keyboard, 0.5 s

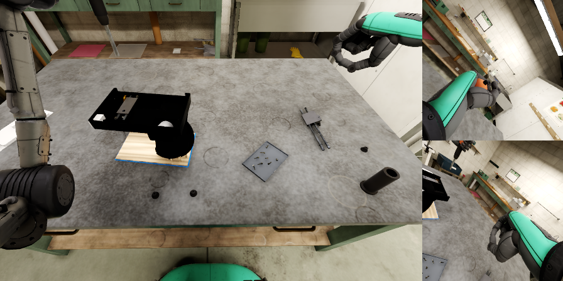R 282 194 386, -24 91 34, -53 -42 74, 0, tips 17 41 106, 19 51 108, 7 44 64, -10 42 58, -22 41 52. L -213 31 549, 85 -8 51, 52 6 -85, 0, tips 36 -66 101, 19 -36 71, 5 -35 70, -9 -31 65, -22 -31 60. Base. Camera 530, 0 77 64, 100 0 0

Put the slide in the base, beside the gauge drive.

B -1 -55 0.0
